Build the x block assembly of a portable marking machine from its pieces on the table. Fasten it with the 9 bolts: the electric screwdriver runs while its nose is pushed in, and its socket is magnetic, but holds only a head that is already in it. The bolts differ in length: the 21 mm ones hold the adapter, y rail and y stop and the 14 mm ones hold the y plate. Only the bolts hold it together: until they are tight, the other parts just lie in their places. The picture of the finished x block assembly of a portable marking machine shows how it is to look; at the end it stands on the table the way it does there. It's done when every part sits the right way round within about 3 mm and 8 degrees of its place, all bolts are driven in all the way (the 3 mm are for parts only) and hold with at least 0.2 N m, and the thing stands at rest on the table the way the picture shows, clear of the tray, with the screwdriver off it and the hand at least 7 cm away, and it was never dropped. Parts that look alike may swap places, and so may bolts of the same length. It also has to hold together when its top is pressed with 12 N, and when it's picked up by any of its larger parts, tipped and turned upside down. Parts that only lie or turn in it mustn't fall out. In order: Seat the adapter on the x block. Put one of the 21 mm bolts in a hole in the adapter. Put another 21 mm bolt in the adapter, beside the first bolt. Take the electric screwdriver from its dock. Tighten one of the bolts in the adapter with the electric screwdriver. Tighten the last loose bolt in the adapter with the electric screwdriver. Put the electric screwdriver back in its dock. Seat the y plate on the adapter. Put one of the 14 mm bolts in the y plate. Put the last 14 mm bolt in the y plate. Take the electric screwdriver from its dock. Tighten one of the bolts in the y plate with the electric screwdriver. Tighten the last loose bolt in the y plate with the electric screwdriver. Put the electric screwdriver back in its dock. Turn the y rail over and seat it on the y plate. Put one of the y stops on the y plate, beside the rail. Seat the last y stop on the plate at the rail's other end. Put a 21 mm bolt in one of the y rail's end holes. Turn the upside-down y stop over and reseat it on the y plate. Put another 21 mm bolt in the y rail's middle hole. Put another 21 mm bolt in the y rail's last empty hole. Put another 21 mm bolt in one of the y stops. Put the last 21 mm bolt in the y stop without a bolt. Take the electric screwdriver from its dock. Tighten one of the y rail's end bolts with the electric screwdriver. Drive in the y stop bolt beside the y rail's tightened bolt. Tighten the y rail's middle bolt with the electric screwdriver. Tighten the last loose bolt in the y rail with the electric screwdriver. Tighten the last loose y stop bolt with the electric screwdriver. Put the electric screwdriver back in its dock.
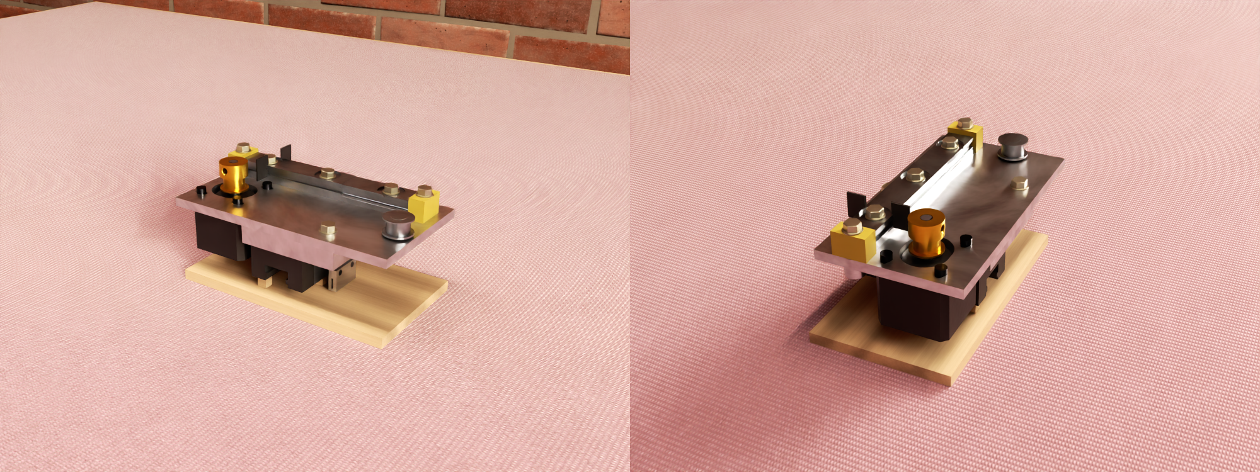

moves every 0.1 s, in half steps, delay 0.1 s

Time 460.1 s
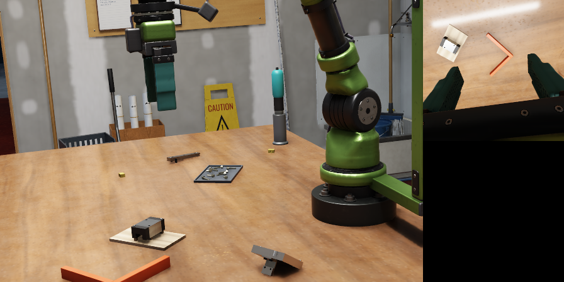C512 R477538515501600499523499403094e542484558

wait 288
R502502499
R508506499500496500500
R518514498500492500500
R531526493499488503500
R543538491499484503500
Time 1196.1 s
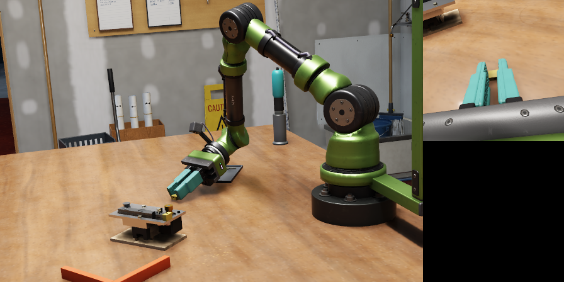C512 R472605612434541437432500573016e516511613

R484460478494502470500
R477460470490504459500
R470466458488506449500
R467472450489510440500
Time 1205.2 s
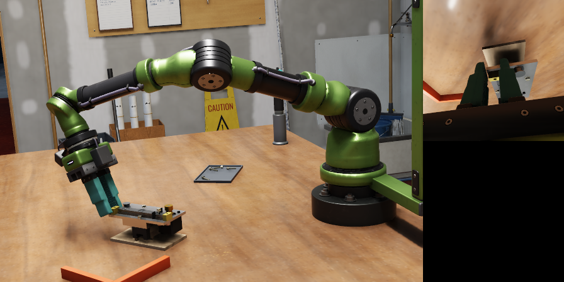C512 R445597559534591478554500584020e498527549

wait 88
R500498500
R498496501
R496488501
R493478505
R493468509
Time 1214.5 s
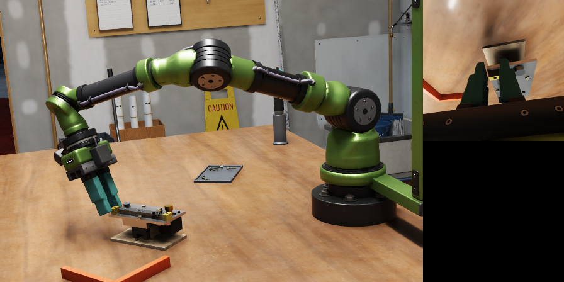C512 R445596559534591478554500584020e498527550

R496462518501500502500
R500458530499502504500
R510462545501504508500
R522468560502506512500
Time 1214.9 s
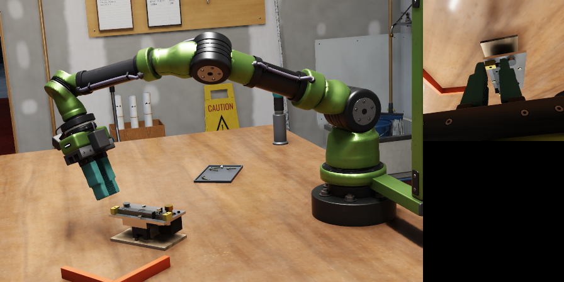C512 R444588563532592478554501584020e499523553

R532480571503508514500
R539490579503508514496
R543498584505508515500
R544502586505508515500
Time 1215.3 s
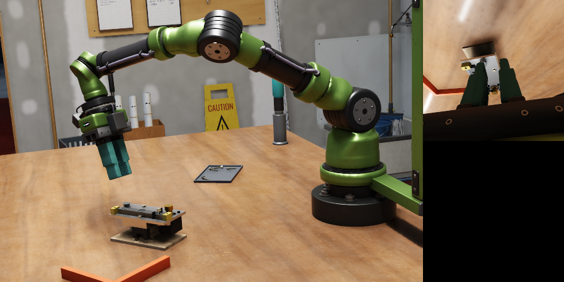C512 R450583578522595478558505581020e504514553

R541504585507506514500
R541506585509506514500e512484509
R544508582509508514500
R548510580509508512500
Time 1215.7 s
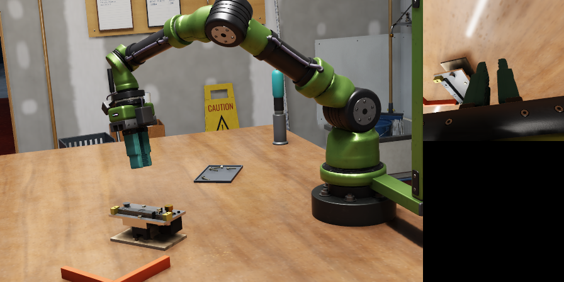C512 R458584596510598482562508578016e508508555

R551512584510508511500
R551514584512506510500
R553516581512506510500
R554518580513508508500
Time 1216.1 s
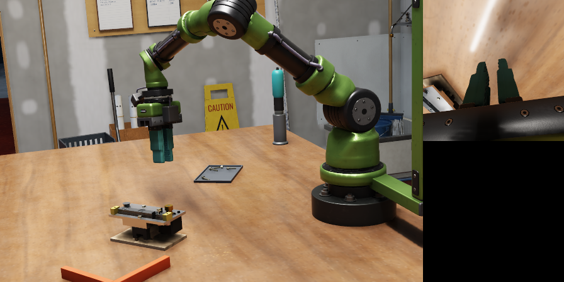C512 R469586614500599489566509575016e509505559

R556520580513508508500
R557522577515508507500
R558526573515508507500
R556530567515506505500
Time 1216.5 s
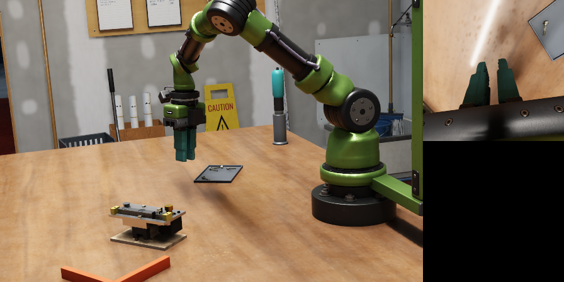C512 R481591631493600499569506572016e509504564

R547528560512506504500
R537524548511504502500
R527516535509502501500
R516510522504502501500
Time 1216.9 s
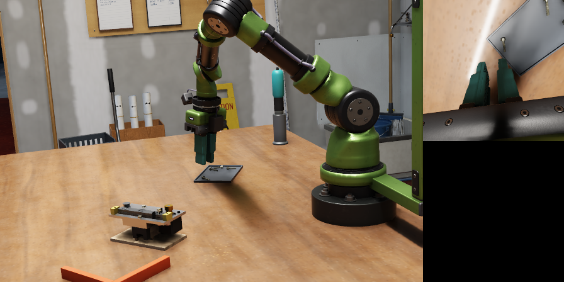C512 R491596644490599508572502569016e507505570

R508504510
hold
hold
hold
hold
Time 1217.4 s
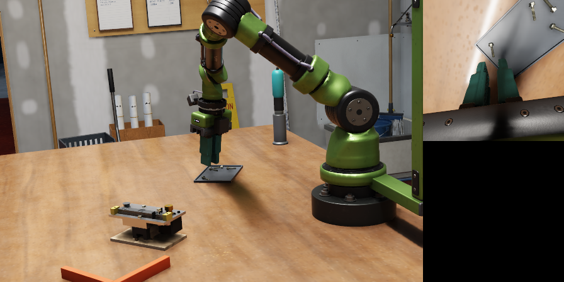C512 R493598647490599510573500568016e507505572

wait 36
R498502501
R495506504
R493510509
R488514515
R481516519
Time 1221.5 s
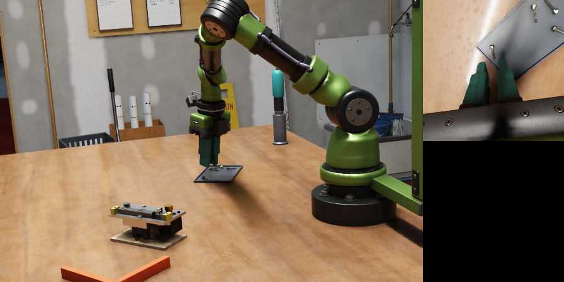C512 R492599648490599510573500568016e506506573

R478522523
R480524522
R485524516
R490520512
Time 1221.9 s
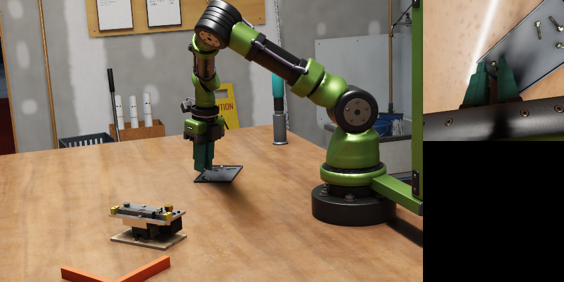C512 R488603652490599510573500568016e503511577

R494516506
R496512501
R500508500
R502506499
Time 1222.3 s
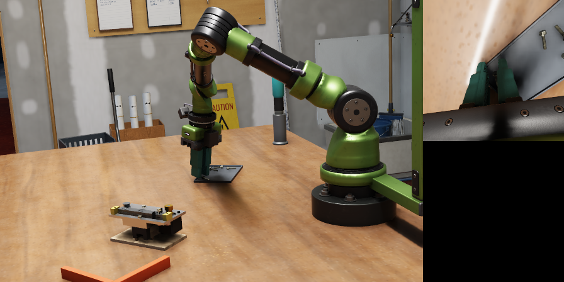C512 R486607654490599510573500568016e501514579

hold
hold
R500500500500498500484
hold
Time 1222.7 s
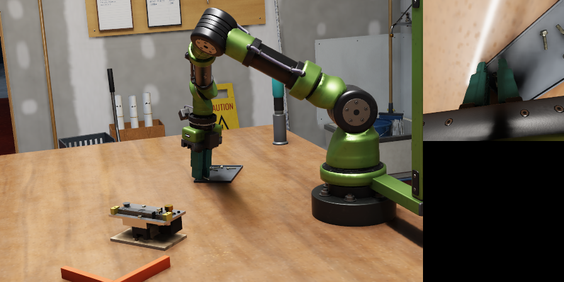C512 R487608653490599510573500569016e501514579

hold
hold
hold
hold
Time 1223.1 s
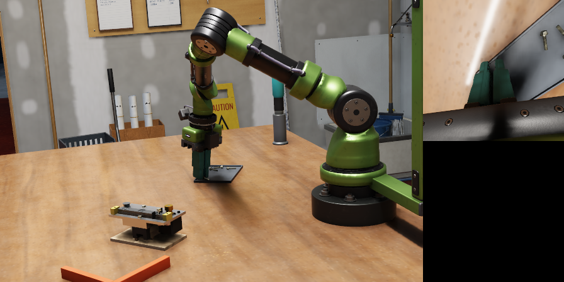C512 R487608654490599510572500569008e501514580

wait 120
R500498500
R500492500
R497482499
R495470491501496504500
R489460483499490509500
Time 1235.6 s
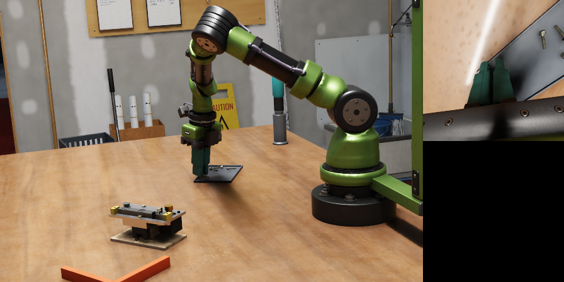C512 R486605653490599510572500569008e501513579

R483454466497478516500
R475454447497468522500
R468458429496460529500
R462464418494452536500
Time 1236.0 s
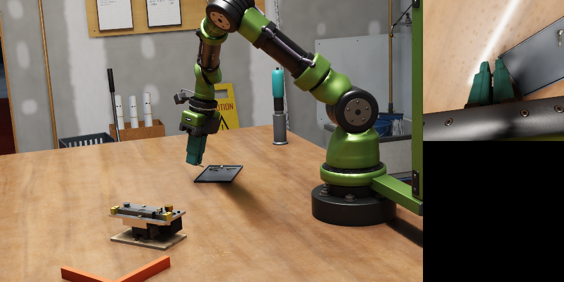C512 R482596644475597506558510581008e509503576

R461468410495448540500
R464472407495448540500
R467476403493450541500
R470476400492450543500
